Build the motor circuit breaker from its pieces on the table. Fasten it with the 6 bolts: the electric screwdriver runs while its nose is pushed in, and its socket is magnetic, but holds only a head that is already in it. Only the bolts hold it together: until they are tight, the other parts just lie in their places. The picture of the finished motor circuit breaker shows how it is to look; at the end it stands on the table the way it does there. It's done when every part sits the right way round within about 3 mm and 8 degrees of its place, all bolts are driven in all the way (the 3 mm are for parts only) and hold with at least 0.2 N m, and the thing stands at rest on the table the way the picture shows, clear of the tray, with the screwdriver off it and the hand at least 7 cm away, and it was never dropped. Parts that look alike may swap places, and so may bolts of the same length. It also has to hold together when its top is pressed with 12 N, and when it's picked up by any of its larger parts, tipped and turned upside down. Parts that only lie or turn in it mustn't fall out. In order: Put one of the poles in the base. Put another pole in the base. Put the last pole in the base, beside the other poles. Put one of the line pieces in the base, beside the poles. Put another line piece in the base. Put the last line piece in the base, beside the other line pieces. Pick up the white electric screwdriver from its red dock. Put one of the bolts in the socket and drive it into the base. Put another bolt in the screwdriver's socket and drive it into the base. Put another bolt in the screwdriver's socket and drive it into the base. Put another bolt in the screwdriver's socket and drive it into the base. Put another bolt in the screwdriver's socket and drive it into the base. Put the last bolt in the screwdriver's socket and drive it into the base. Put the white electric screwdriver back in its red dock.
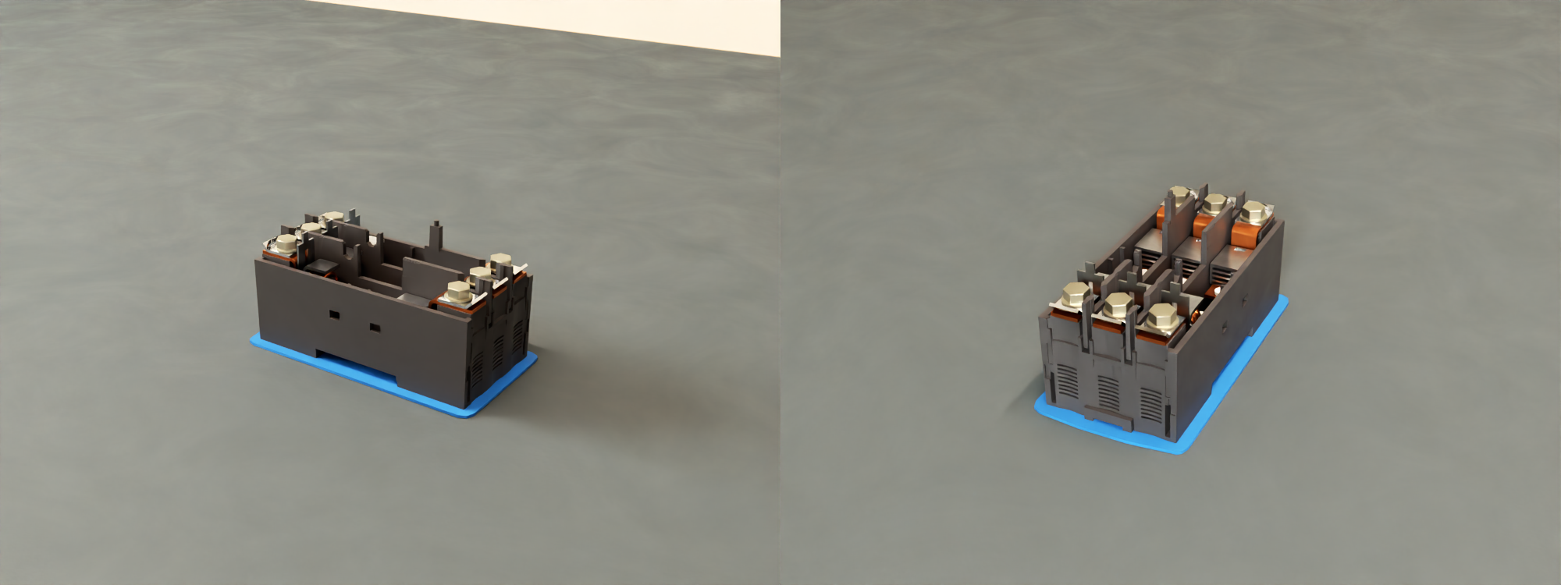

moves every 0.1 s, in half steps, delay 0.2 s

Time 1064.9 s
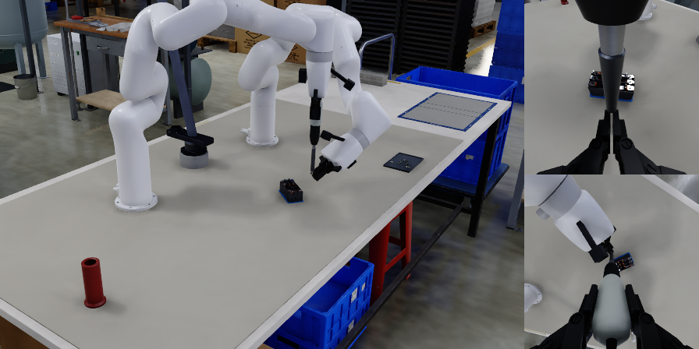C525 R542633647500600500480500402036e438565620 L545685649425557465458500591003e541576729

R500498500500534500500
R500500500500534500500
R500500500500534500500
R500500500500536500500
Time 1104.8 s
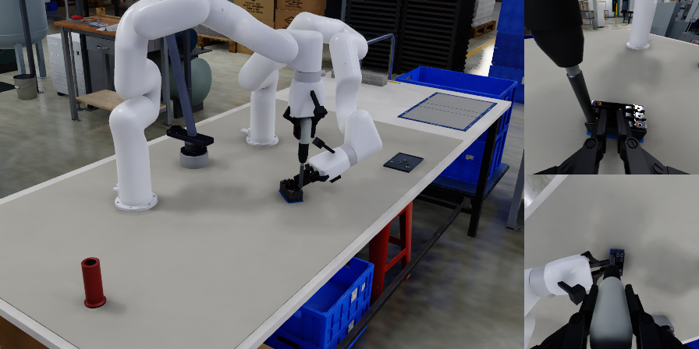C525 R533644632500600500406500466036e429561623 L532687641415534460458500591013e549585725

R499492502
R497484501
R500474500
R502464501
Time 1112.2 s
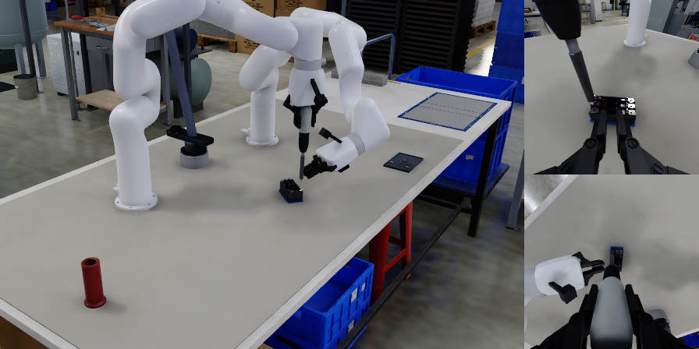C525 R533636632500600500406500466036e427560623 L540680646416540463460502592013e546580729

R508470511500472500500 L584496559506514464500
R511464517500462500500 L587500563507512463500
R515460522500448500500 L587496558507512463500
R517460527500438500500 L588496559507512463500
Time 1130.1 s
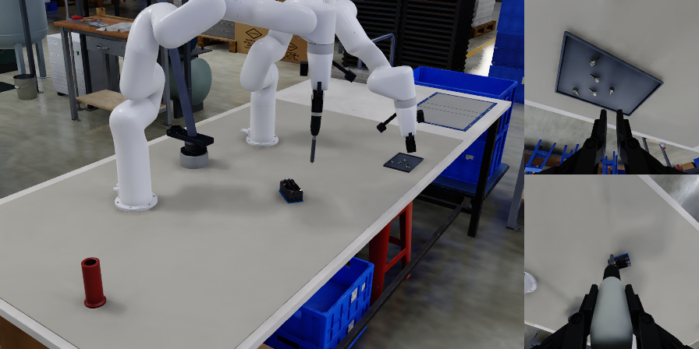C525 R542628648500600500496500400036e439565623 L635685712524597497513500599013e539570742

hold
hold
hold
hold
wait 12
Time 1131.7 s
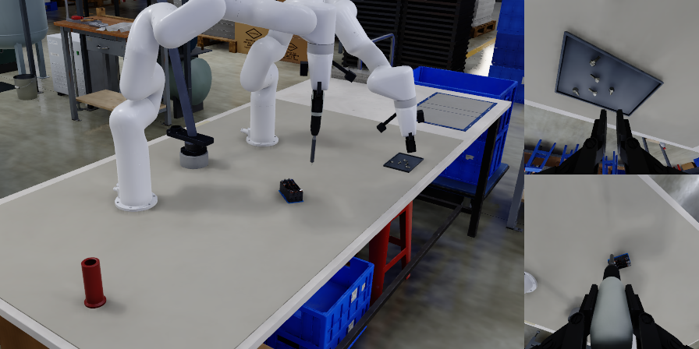C525 R542628648500600500496500400036e439565623 L635685712524597497513500599013e539570742

hold
hold
hold
hold
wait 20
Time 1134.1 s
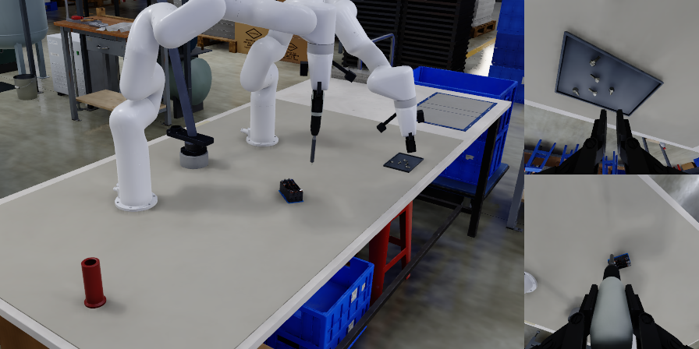C525 R542628648500600500496500400036e439565623 L635685712524597497513500599013e539570742

hold
hold
hold
hold
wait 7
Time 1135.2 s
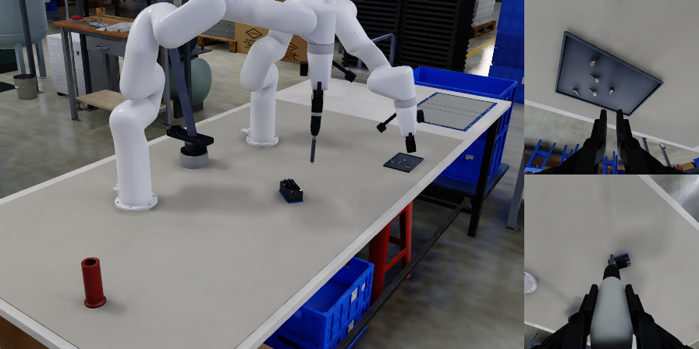C525 R542628648500600500496500400036e439565623 L635685712524597497513500599013e539570742

hold
hold
hold
hold
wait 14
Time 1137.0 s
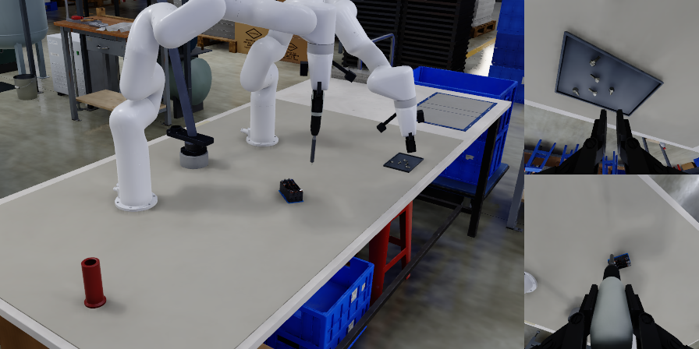C525 R542628648500600500496500400036e439565623 L635685712524597497513500599013e539570742

hold
hold
hold
hold
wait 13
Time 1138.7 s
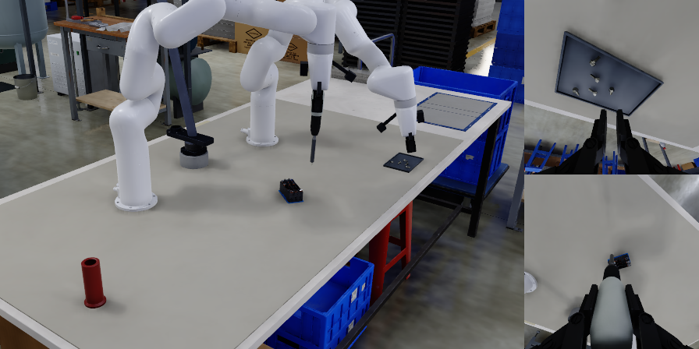C525 R542628648500600500496500400036e439565623 L635685712524597497513500599013e539570742

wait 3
R496498495 L494498494499498502500
R491502488 L485496490499498506500
R486508476 L471492478498496512500
R480514469501500498500 L459490471497494519500
R474520461 L441486457496492525500
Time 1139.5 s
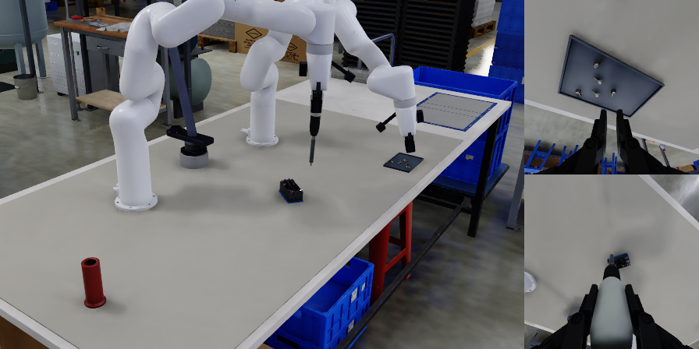C525 R541628647500600500497500400036e437564623 L634685711522598497512501599013e539569742

R470522459499500497500 L431486451497490530500
R469524456499500497500 L419484440494490536500
R474520463 L412484439493490537500
R480516473 L412484441494488540500
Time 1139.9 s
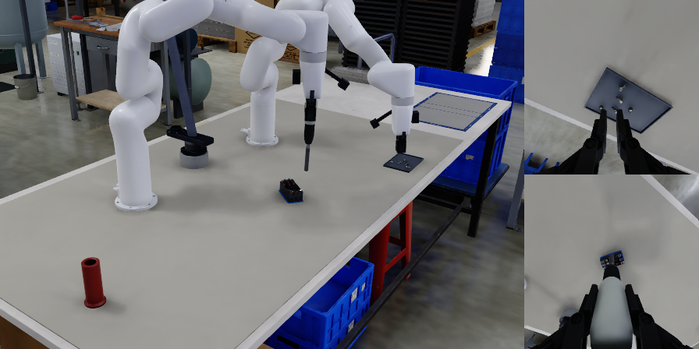C525 R536633639501600500497500400036e430561623 L622682702505600495506505600013e536568742

R487512482 L411486438494488540500
R495504493 L414488440495488538500
R499500497 L411492438494490540500
L410494440494490540500
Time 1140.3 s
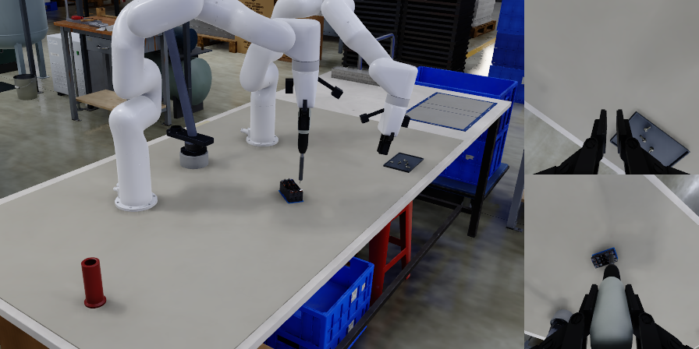C525 R532637632502600500497500400036e425560624 L603679689478597490495510599013e535568741

R500498500 L412496443494488540500
L412498441494488540500
L415498443492488539500
L416500441492488539500
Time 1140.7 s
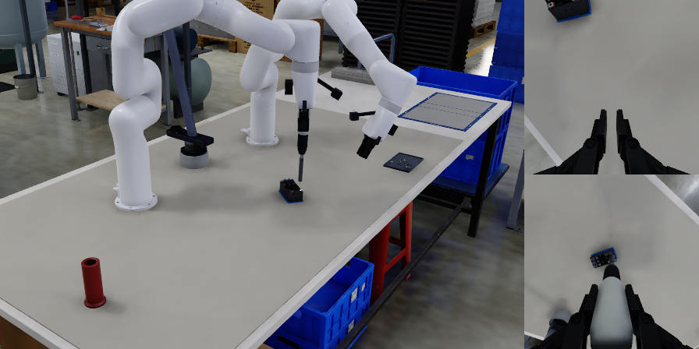C525 R532637632502600500497500400036e425560624 L584677676453587483484511598013e537570739

L415502438494488540500
L413504437494488540500e517520477
L413504442493486537500
R500498500501500498500 L412508443493486537500
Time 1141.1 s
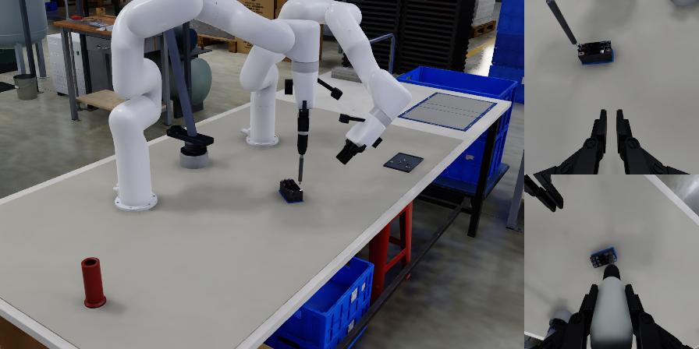C525 R532637632502600500497500400036e425560624 L565677663432569475473509596013e541573735

L415508447493488537500
L431508456495490531500
L444508465496492525500
L460506474497494519500
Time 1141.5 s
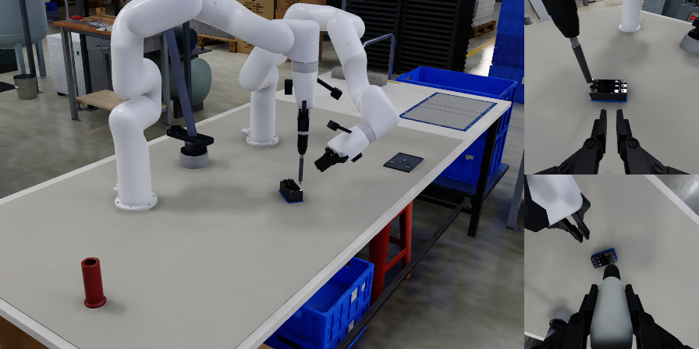C525 R532637632502600501497501400036e424560624 L547678650419547466463504593013e544577731

L471506482498494512500
L485504490499496506500
L496502495
hold
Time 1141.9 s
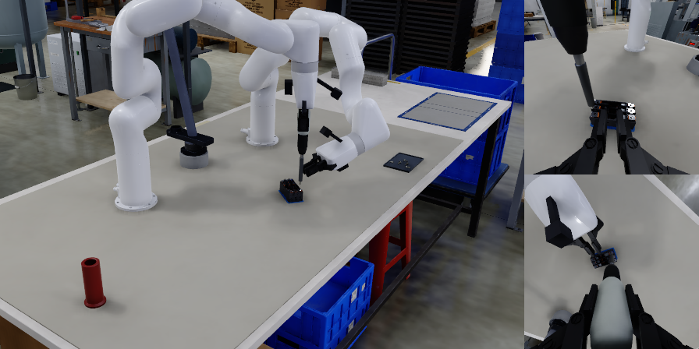C525 R532637632502600501497501400036e424560624 L537679644415534461458500591013e547581728

hold
hold
hold
hold
hold
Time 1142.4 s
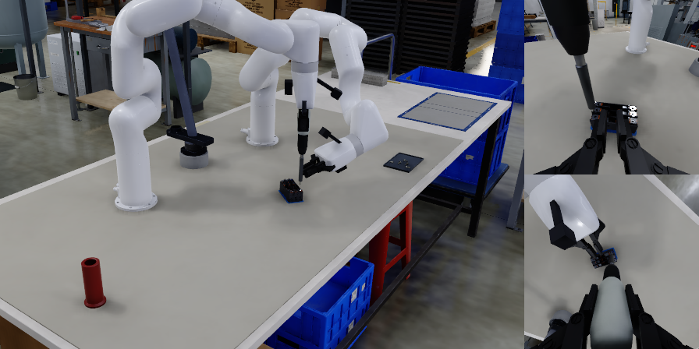C525 R532637632502600501497501400036e424560624 L536679644415534461458500591013e547581728

hold
hold
hold
hold
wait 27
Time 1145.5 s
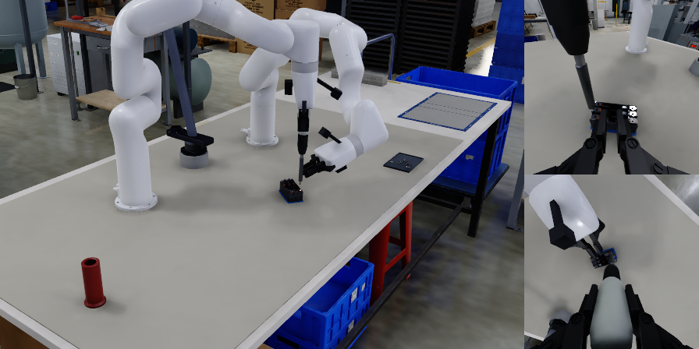C525 R532637632502600501497501400036e424560624 L536679644415534460458500591013e547581728

hold
hold
hold
hold
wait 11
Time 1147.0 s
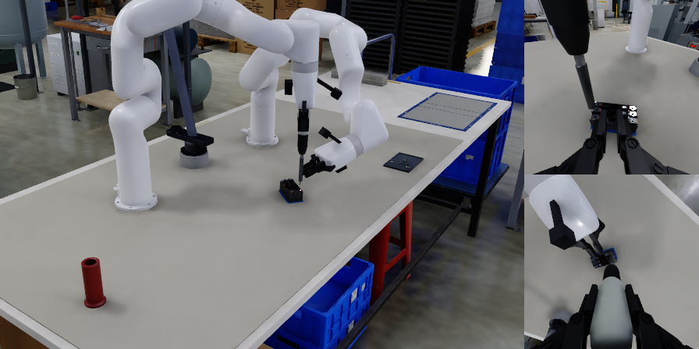C525 R532637632502600501497501400036e424560624 L536679644415534460458500591013e547581728

hold
hold
hold
hold
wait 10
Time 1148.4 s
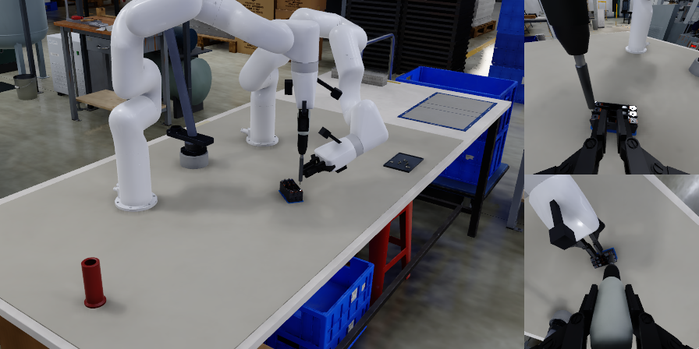C525 R532637632502600501497501400036e424560624 L536679644415534460458500591013e547581728

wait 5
L498502499
L495504497
L489510494
L481516492
L480522491
L484522491
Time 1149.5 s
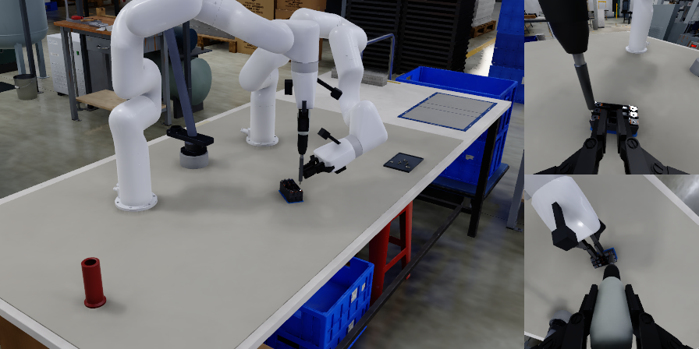C525 R532637632502600501497501400036e424560624 L536680643415534460458500591013e547582728

L491520495
L496518498498500499500
L498512499
L501506498
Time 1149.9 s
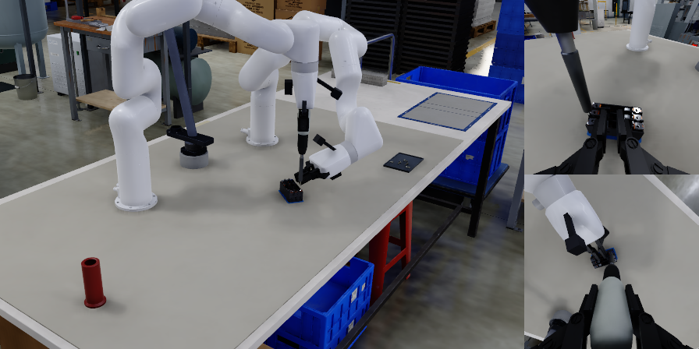C525 R532637632502600501497501400036e424560624 L532685642414534461458500591013e548584726

L501504498
hold
hold
hold
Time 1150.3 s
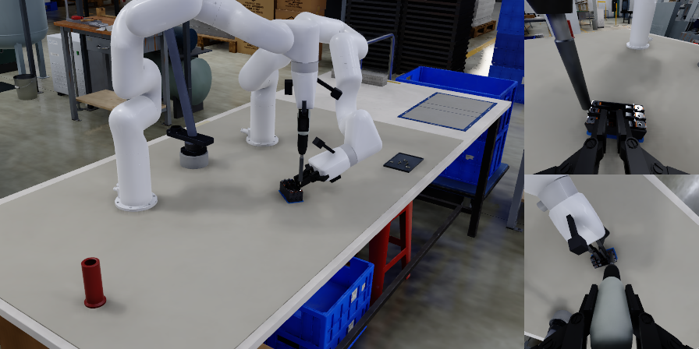C525 R532637632502600501497501400036e424560624 L532687641415534460458501591013e549585725

hold
hold
hold
hold
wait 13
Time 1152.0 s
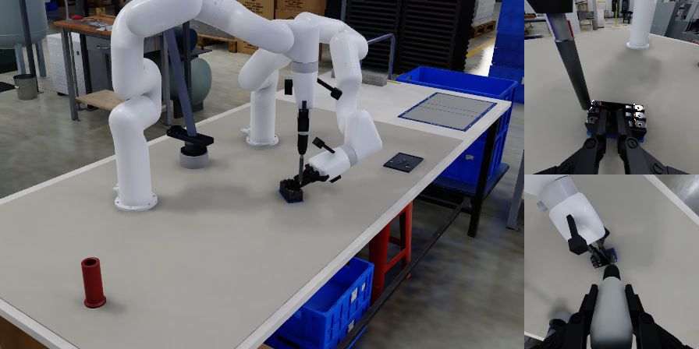C525 R532637632502600501497501400036e424560624 L532687641414533460458501591013e549585725

hold
hold
hold
hold
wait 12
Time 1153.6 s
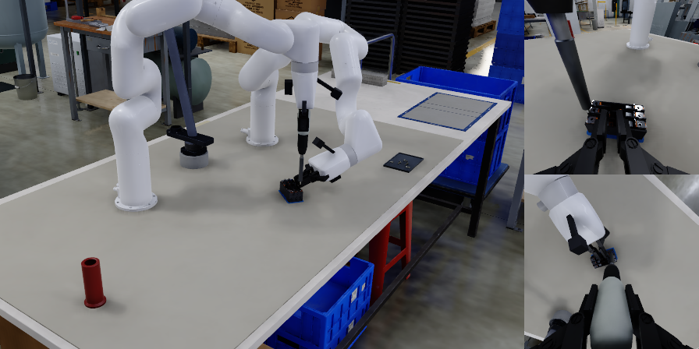C525 R532637632502600501497501400036e424560624 L532687641414533460458501591013e549585725

hold
R499502502
R499504502
R499508502
R501508503
R499510502
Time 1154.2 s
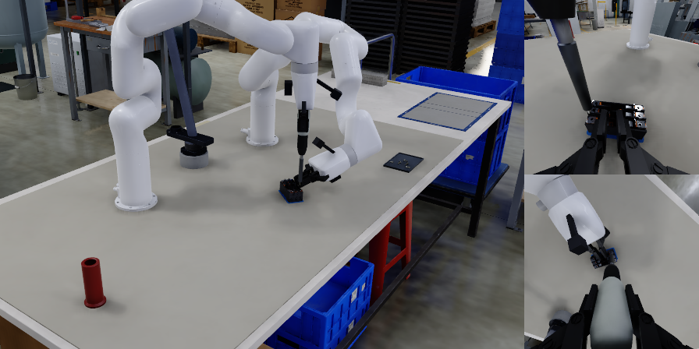C525 R531638632502600501497501400036e424560624 L532687641414533460458501591013e549585725

R500506500
R500506500
R500504500
hold
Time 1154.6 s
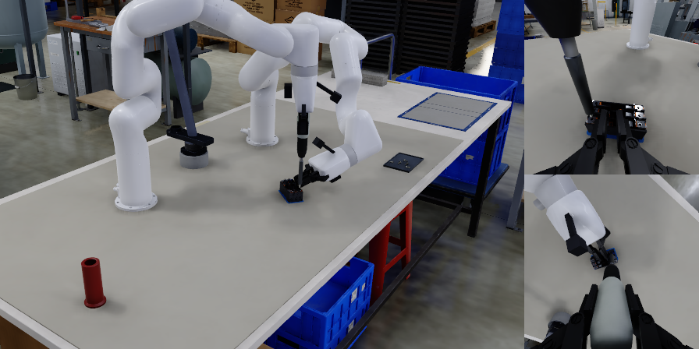C525 R531640632502600501497501400036e425560624 L532687641414533460458501591013e549585725

hold
hold
hold
hold
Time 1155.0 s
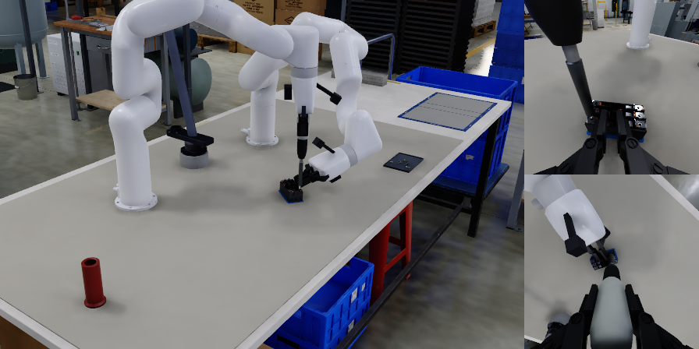C525 R531641632502600501497501400036e425560624 L532687641414533460458501591013e549585725

hold
hold
hold
hold
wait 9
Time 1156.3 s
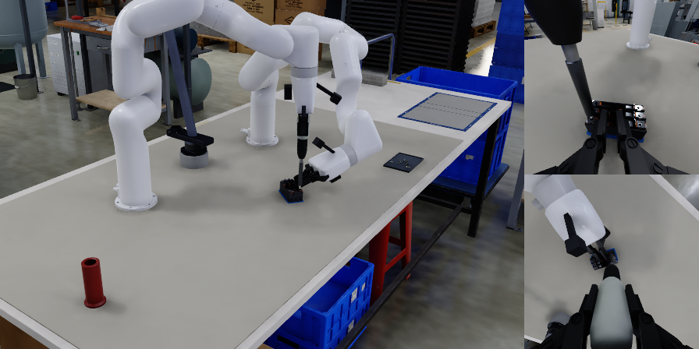C525 R531641632502600501497501400036e425560624 L532687641414533460458501591013e549585725

hold
hold
hold
hold
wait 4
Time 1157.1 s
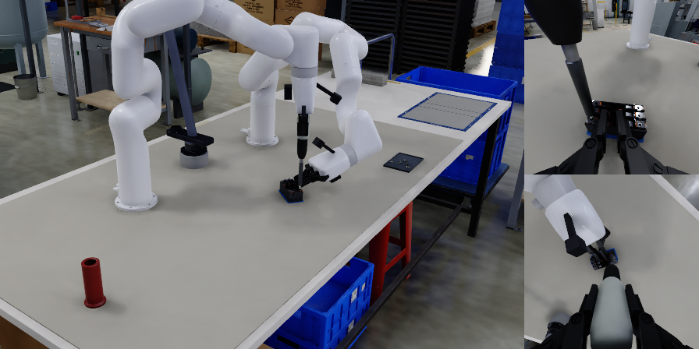C525 R531641632502600501497501400036e425560624 L532687641414533460458501591013e549585725

hold
hold
hold
hold
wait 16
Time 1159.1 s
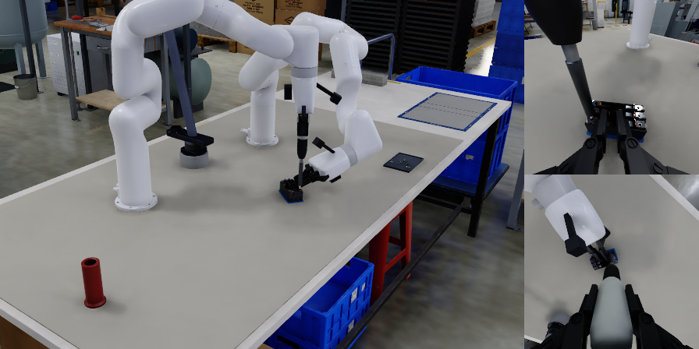C525 R531641632502600501497501400036e425560624 L532687641414533460458501591013e549585725

hold
hold
hold
hold
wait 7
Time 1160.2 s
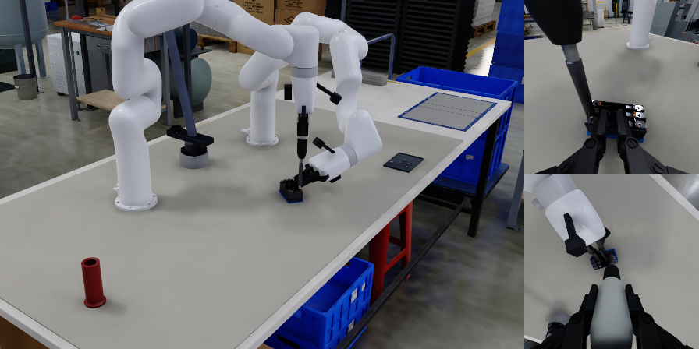C525 R531641632502600501497501400036e425560624 L532687641414533460458501591013e549585725

hold
hold
hold
hold
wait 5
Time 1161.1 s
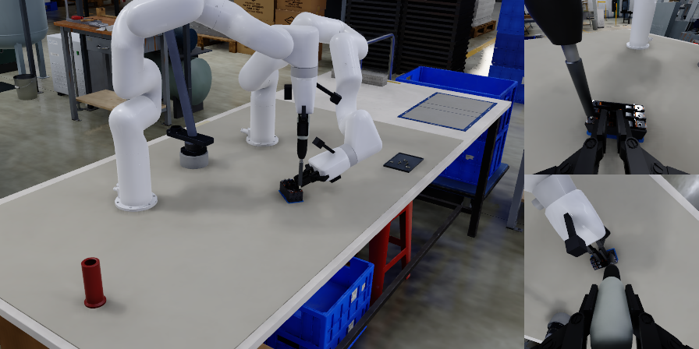C525 R531641632502600501497501400036e425560624 L532687641414533460458501591013e549585725

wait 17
R502500501
R501500503
R501500503
hold
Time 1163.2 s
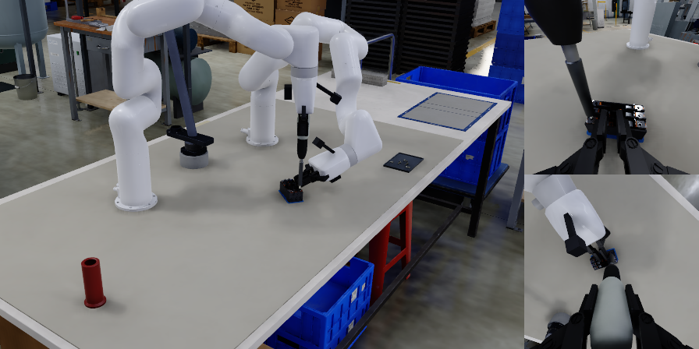C525 R532641632502600501497501400036e425560624 L532687641414533460458501591013e549585725

hold
hold
hold
hold
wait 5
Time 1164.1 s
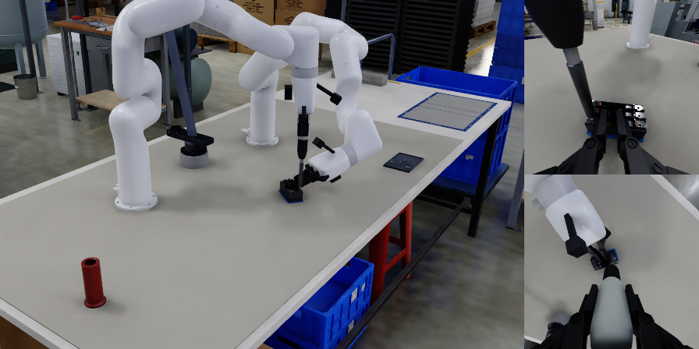C525 R532641633502600501497501400036e425560623 L532687641414533460458501591013e549585725

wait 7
R502500501
hold
R500502500
R500500500
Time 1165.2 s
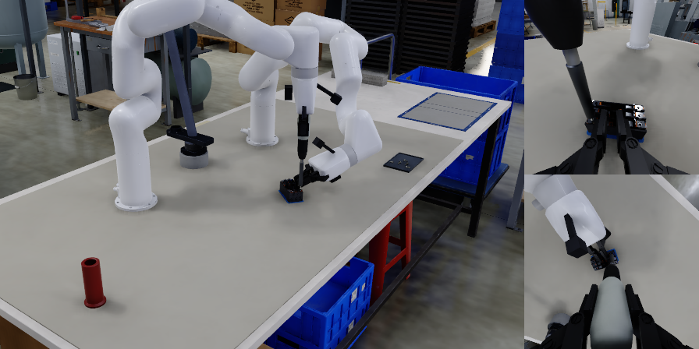C525 R532642633502600501497501400036e425560623 L532687641414533460458501591013e549585725

hold
R500500500
hold
R500502500
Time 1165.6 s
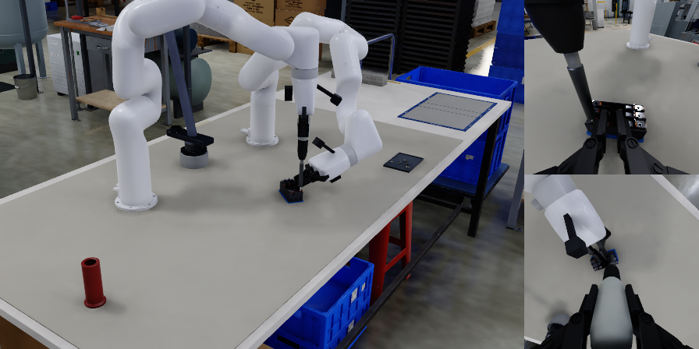C525 R532642633502600501497501400036e426560623 L532687641414533460458501591013e549585725

hold
hold
hold
hold
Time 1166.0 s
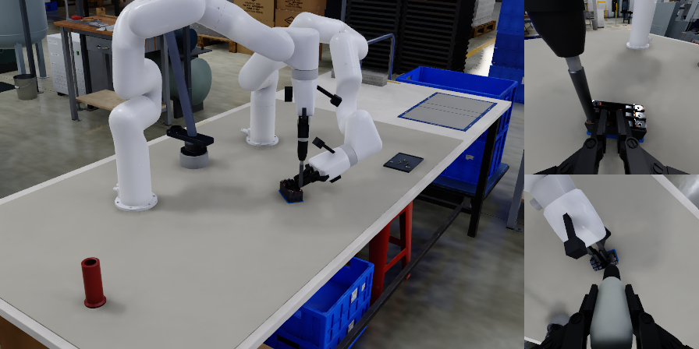C525 R532643633502600501497501400036e426560623 L532687641414533460458501591013e549585725

hold
hold
hold
hold
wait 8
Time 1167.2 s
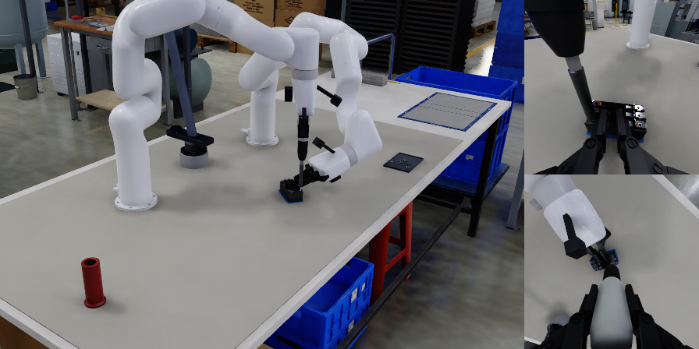C525 R532643633502600501497501400036e426560623 L532687641414533460458501591013e549585725

hold
hold
hold
hold
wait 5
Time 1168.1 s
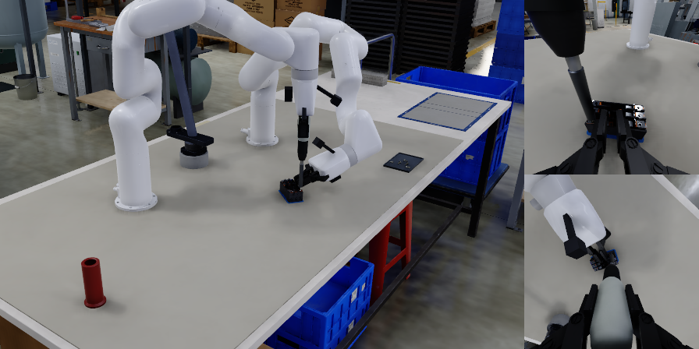C525 R532643633502600501497501400036e426560623 L532687641414533460458501591013e549585725

hold
hold
hold
hold
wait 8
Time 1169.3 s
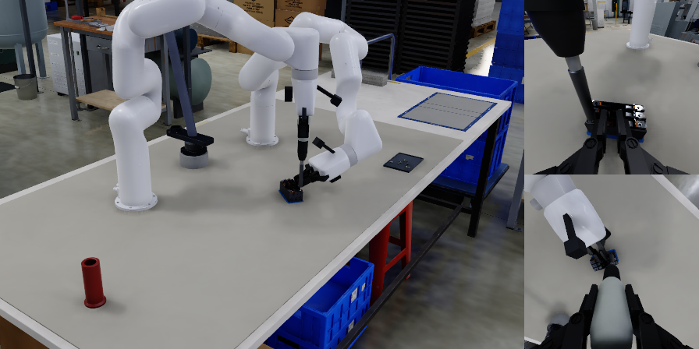C525 R532643633502600501497501400036e426560623 L532687641414533460458501591013e549585725

hold
hold
hold
hold
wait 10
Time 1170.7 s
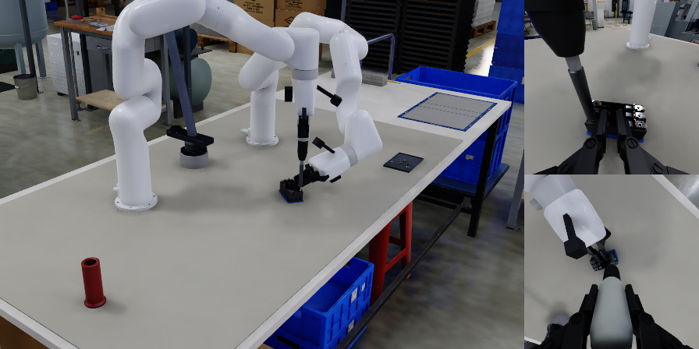C525 R532643633502600501497501400036e426560623 L532687641414533460458501591013e549585725

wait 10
R500496500
R498496499
R497496496
hold
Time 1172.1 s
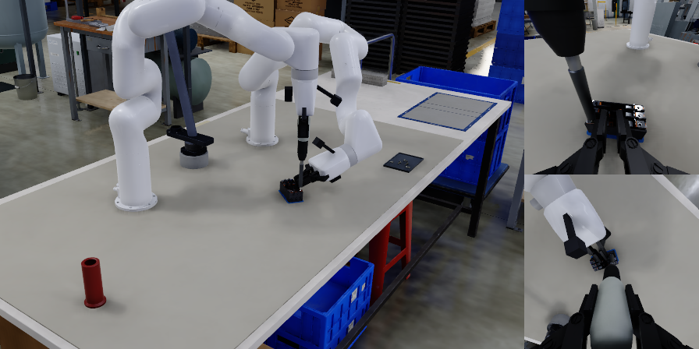C525 R532642633502600501497501400036e426560623 L532687641414533460458501591013e549585725

R497498496
R498498499
hold
R500500500
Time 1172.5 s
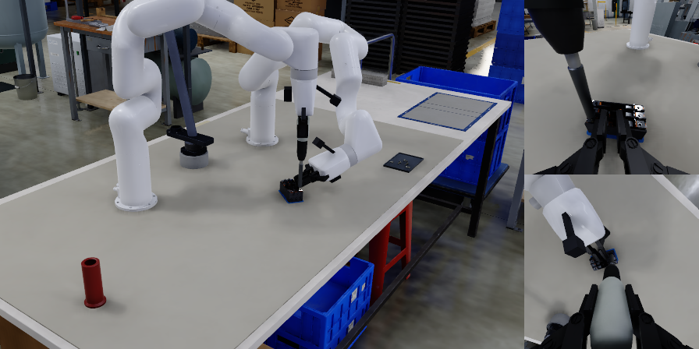C525 R531642632502600501497501400036e425560623 L532687641414533460458501591013e549585725

hold
R500500500
hold
hold
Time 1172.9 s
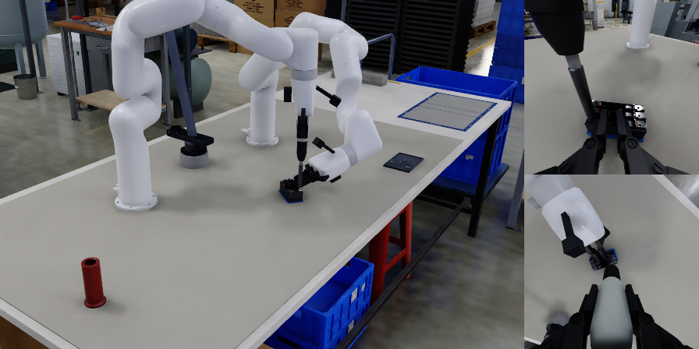C525 R531643632502600501497501400036e425560623 L532687641414533460458501591013e549585725

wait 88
R500500500
hold
R500500500
R500500500
R500502500
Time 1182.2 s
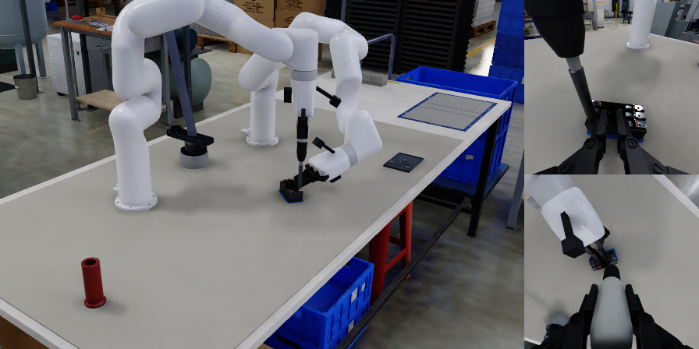C525 R531643632502600501497501400036e425560623 L532687641414533460458501591013e549585725

hold
R500500500
R500500500
R500502500
